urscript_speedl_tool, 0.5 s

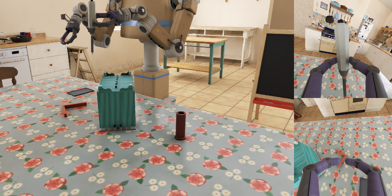R -441 157 1329, -25 75 -62, -80 19 56, 9, tips 0 -13 130, 0 13 130. L -226 35 1068, -78 15 -61, -62 -36 70, 23, tips 0 21 145, 0 -19 146. Base. Camera 494, 0 33 94, 100 1 0

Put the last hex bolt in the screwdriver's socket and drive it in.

speedl(in_tool([0.000, -0.001, 0.000, 0.00, 0.00, 0.00]), a=5) # right
rq_move(236) # right
set_thumb([0.000, 0.000, 0.000]) # right
set_index([0.000, 0.000, 0.000]) # right
speedl(in_tool([-0.079, -0.121, 0.051, 0.12, 0.18, 0.54]), a=5) # left
rq_move(238) # left
set_thumb([0.000, 0.000, 0.000]) # left
set_index([0.000, 0.000, 0.000]) # left
set_base([0.000, 0.000, 0.000])
